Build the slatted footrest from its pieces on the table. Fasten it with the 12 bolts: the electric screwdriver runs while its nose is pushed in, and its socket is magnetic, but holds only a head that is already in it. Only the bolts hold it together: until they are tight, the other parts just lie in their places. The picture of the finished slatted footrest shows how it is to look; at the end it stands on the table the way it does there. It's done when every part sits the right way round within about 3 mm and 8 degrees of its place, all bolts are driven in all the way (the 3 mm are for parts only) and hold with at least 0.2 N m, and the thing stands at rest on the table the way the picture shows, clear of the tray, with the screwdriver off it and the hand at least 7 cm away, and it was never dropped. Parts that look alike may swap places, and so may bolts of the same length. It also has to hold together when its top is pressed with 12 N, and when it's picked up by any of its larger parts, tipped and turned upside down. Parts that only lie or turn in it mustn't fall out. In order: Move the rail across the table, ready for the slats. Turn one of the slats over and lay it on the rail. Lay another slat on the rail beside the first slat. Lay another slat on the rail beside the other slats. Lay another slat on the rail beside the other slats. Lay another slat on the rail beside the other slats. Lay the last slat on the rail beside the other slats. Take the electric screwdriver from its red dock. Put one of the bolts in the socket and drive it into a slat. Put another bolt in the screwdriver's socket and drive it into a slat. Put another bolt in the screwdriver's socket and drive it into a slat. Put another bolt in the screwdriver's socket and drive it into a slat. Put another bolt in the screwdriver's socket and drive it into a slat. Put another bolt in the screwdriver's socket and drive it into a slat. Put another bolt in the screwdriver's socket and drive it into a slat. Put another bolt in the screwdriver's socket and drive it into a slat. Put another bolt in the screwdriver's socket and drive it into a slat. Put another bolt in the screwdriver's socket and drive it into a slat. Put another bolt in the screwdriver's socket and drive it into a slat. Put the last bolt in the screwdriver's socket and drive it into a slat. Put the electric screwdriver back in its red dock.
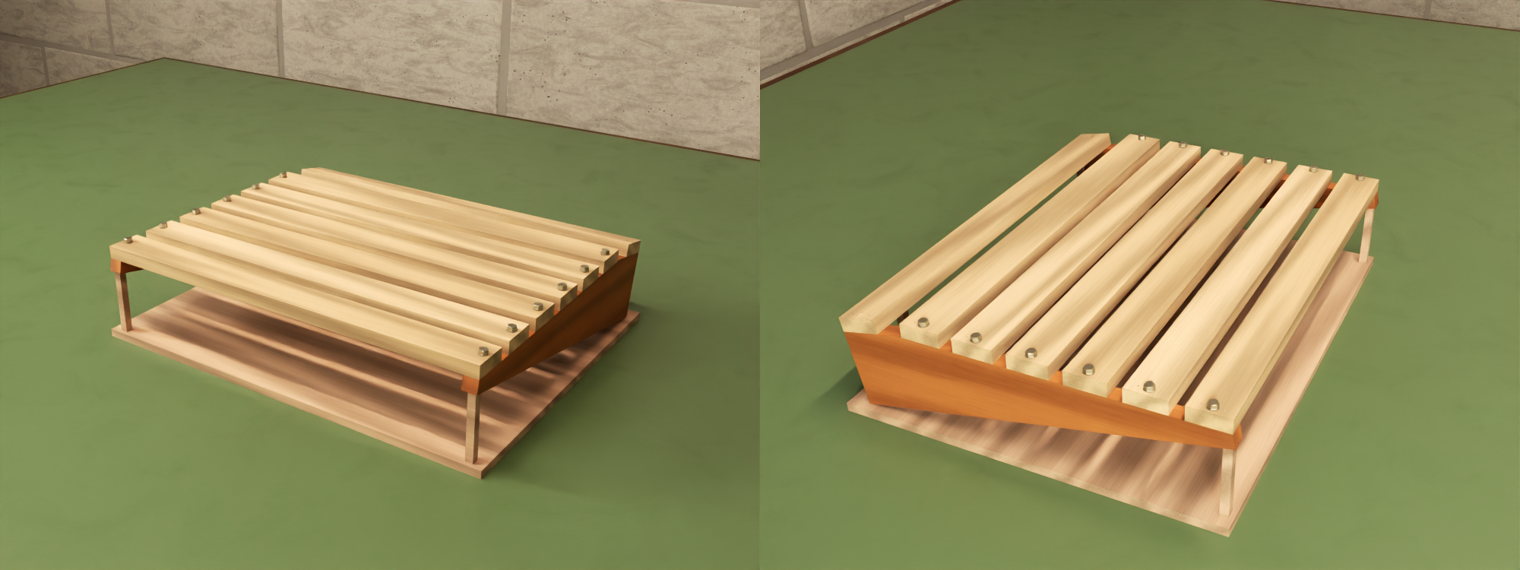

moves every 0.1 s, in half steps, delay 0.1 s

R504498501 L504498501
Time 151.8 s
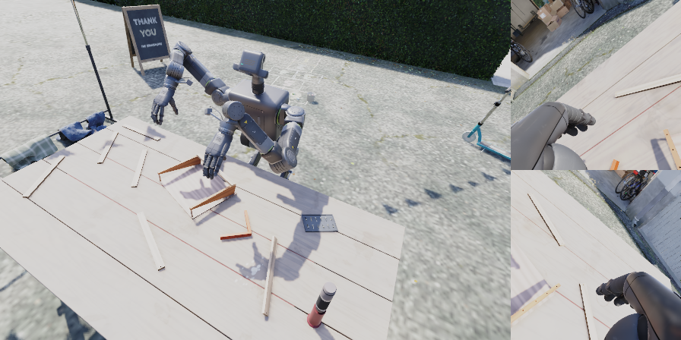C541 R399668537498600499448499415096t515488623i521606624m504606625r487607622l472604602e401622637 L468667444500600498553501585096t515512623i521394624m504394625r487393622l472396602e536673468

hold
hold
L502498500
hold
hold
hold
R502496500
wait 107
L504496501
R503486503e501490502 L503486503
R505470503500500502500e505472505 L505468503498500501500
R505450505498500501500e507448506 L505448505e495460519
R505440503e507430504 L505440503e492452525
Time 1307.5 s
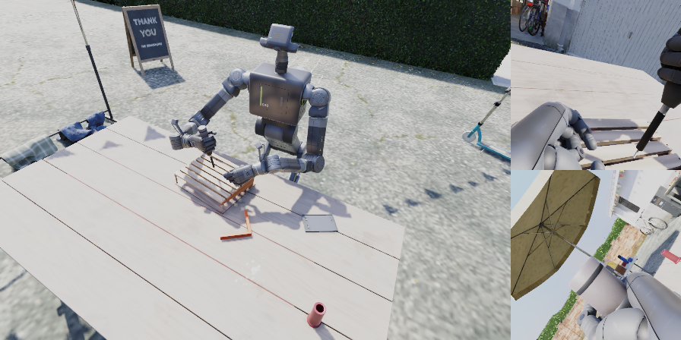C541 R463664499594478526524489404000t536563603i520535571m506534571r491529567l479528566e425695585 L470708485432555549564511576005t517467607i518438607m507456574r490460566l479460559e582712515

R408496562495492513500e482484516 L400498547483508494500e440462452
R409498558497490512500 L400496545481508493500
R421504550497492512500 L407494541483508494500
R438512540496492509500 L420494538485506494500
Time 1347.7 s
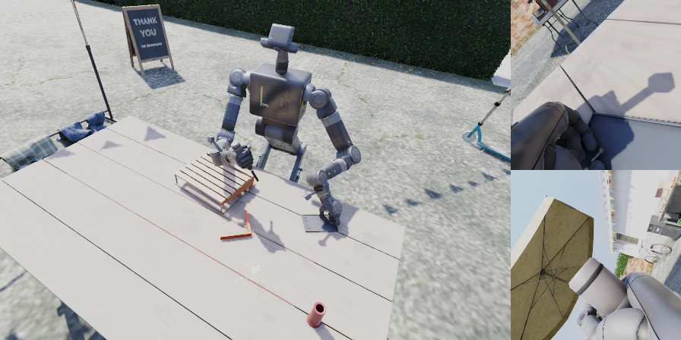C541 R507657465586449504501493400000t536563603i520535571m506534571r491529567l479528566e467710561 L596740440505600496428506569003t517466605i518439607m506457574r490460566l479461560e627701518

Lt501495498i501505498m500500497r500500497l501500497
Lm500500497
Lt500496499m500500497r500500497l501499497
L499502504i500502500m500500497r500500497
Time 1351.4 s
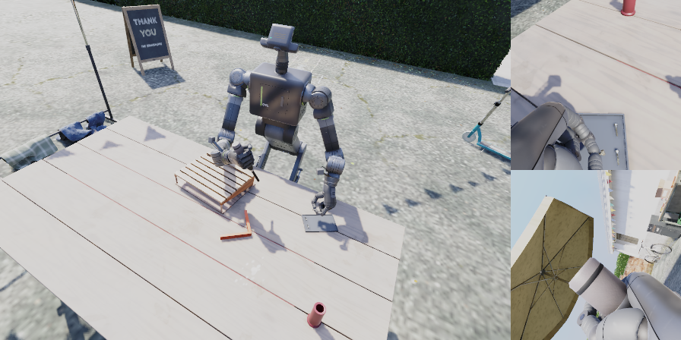C541 R509658464586449504501492400000t536563603i520535571m505534571r491529567l479528566e468709561 L573726446442581507471472591000t518458605i519446607m506455563r490457556l478458551e616714533

R545502486r498513485l500511481e503492486 L439492520498536559500
R551502484e504490483 L439492520498536559500
R554504483e511488480 L439494520498536557500
R556506481e512486478 L438494517498534557500
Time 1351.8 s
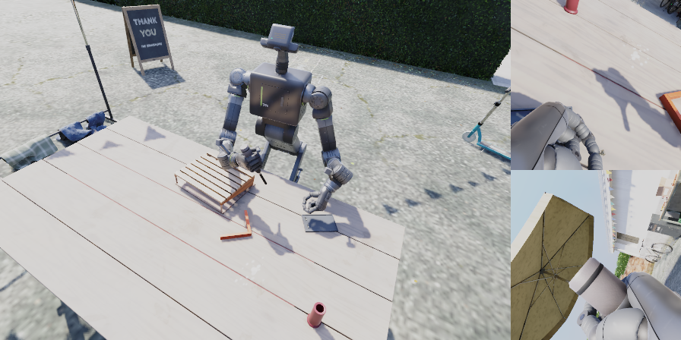C541 R519659461586449505501492400000t536563603i520535571m505534571r491529567l479528566e470708557 L560724450418552524508469595000t518458605i519446607m506455563r490457556l478458551e611717536

R556504481e515484475 L436492515498534557500
R556502481e517484475 L441488514498530551500
R554502481e519484474 L448482512498526543500
R549502484e517484475 L459478508499518531500
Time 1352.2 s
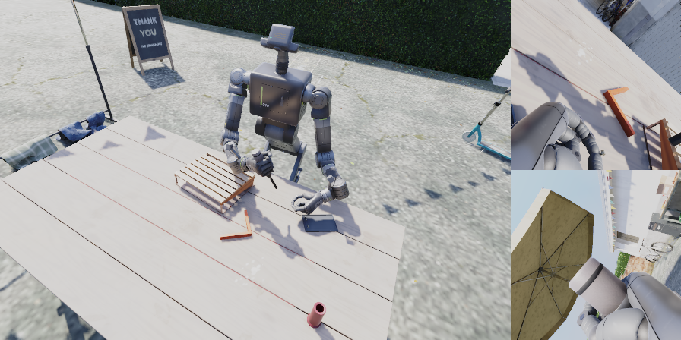C541 R530660456586449505501492400000t536563603i520535571m505534571r491529567l479528566e474705553 L547721453412522542537478590000t518458605i519446607m506455563r490457556l478458551e602719533

R545502486e514484479 L469476507500512518500
R533500490 L480478505500506508500
R522498495e505490487 L488484505
R511498499 L495490503
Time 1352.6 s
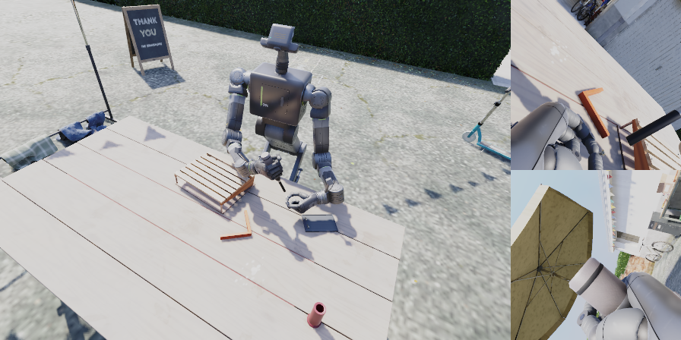C541 R537661453586449504501492400000t536563603i520535571m505534571r491529567l479528566e477702550 L542716454413514547544482588000t518458605i519446607m506455563r490457556l478458551e599719531

Rm500510488
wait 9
Rm500509487
hold
hold
hold
hold
hold
hold
hold
Rl499510480
Rr499513485
hold
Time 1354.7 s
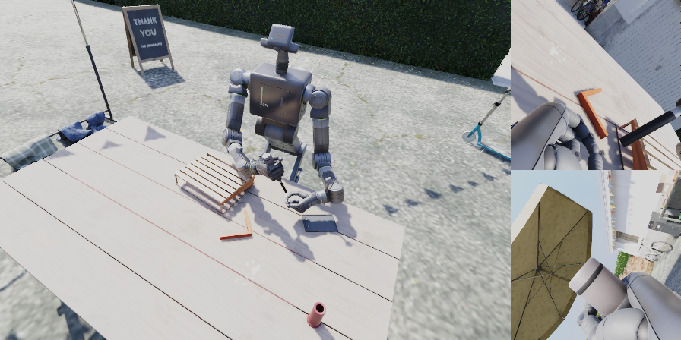C541 R538661453586449504501492400000t536563603i520535571m506534571r491529567l479528566e477702549 L542716454413515547544481588000t518458605i519446607m506455563r490457556l478458551e599719530

Li501506497
Lt501496498
hold
L500494502
Rl500511481 L500488502
L500482502
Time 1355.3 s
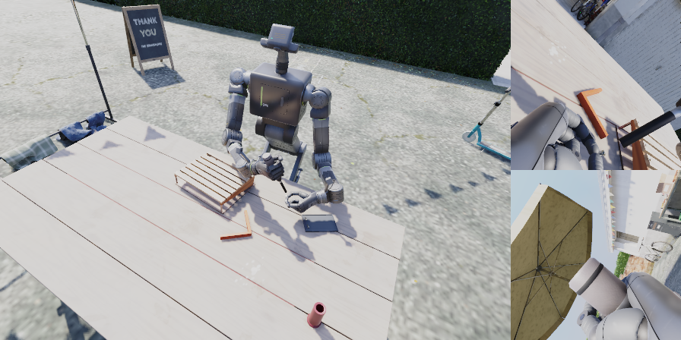C541 R538661453586449504501492400000t536563603i520535571m506534571r491529567l479528566e477702549 L542715454413514547544481588000t518459606i519447607m506455563r490457556l478458551e599719530

L498476501
L498476501
L498480500
L500486500
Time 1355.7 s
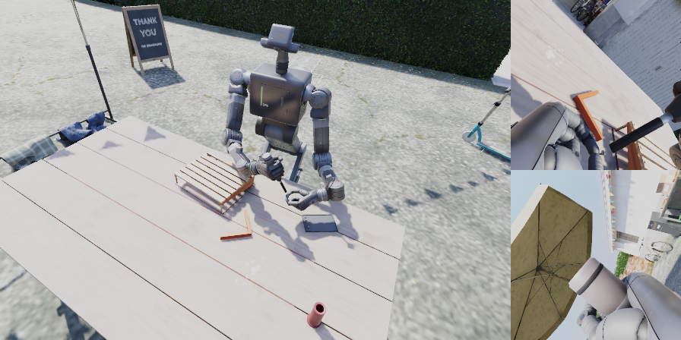C541 R538661453586449504501492400000t536563603i520535571m506534571r491529567l479528566e477702549 L542712453413515547544481588000t518459606i519447607m506455563r490457556l478458551e599718529

L500490502
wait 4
Rr498513485
hold
Ri501511485
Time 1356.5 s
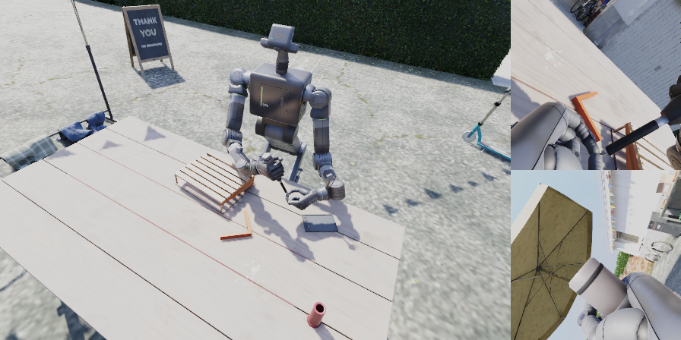C541 R538661453586449504501492400000t536563603i520535571m506534571r491529567l479528566e477702549 L542711453413515547544481588000t518459606i519447607m506455563r490457556l478458551e599718529

L497496503
L497494503
L495490503
hold
L498492501
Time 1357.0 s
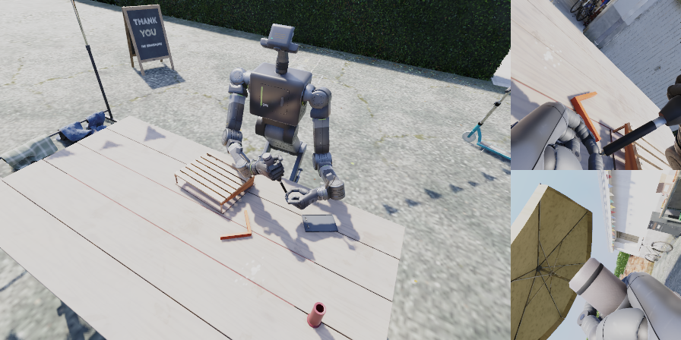C541 R538661453586449504501492400000t536563603i519535571m506534571r491529567l479528566e477702549 L541710453413515547544481588000t518459606i519447607m506455563r490457556l478458551e599718529

hold
hold
Li501505496
hold
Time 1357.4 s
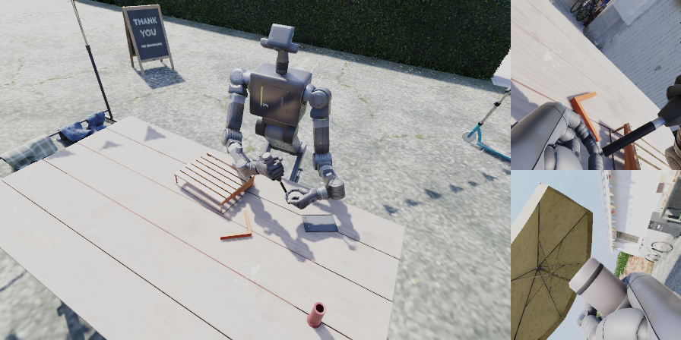C541 R538661453586449504501492400000t536563603i519535571m506534571r491529567l479528566e477702549 L541710453413514547544481588000t518459606i519446607m506455563r490457556l478458551e599718529

hold
Rm500510488 L497496503t501494497i501506496
L497492503t502489494i503511493m500501501r500500501
Ri502510485 L495490503t502486492i503513491
